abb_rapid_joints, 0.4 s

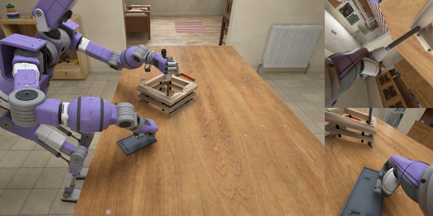R joints 109 70 -88 84 113 -49 -21, 547 -335 27, -16 21 -97, 88 47 -5, 3, tips 18 34 106, 18 60 108, 6 44 74, -10 40 66. L joints 93 4 -50 83 14 -38 -58, 719 -120 249, 100 2 -7, -2 100 3, 0, tips 35 -64 103, 20 -37 68, 5 -36 68, -9 -33 63. Torso joints 306. Base. Camera 606 -1022 638, 2 83 -56, 100 -2 1
T_ROB_R: MoveAbsJ [109.2,70.5,-87.6,84.3,112.7,-49.2,-21.1], vmax, fine, tool0;
T_ROB_R: g_MoveTo 3.1;
T_ROB_R: Set_thumb [17.8,33.9,106.0];
T_ROB_R: Set_index [18.1,60.4,107.6];
T_ROB_R: Set_middle [6.3,43.7,73.7];
T_ROB_R: Set_ring [-9.9,40.4,65.7];
T_ROB_L: MoveAbsJ [93.0,3.8,-49.6,83.1,13.7,-37.9,-57.7], vmax, fine, tool0;
T_ROB_L: g_MoveTo 0.0;
T_ROB_L: Set_thumb [35.5,-63.9,102.8];
T_ROB_L: Set_index [20.0,-37.2,68.3];
T_ROB_L: Set_middle [5.4,-36.2,67.8];
T_ROB_L: Set_ring [-9.2,-32.9,63.0];
Set_torso [306.1];
Set_base [0.0,0.0,0.0];

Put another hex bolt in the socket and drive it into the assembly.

T_ROB_R: MoveAbsJ [107.9,69.7,-87.0,84.8,114.1,-50.3,-25.5], vmax, fine, tool0;
T_ROB_R: g_MoveTo 2.7;
T_ROB_R: Set_index [17.8,60.2,108.3];
T_ROB_R: Set_middle [6.2,43.8,73.9];
T_ROB_R: Set_ring [-9.9,40.4,65.8];
T_ROB_L: MoveAbsJ [92.4,3.8,-49.6,82.8,12.9,-37.2,-57.6], vmax, fine, tool0;
T_ROB_L: Set_thumb [33.9,-65.5,102.0];
T_ROB_L: Set_index [21.0,-44.9,57.8];
T_ROB_L: Set_middle [5.6,-45.4,57.9];
T_ROB_L: Set_ring [-9.9,-43.1,51.9];
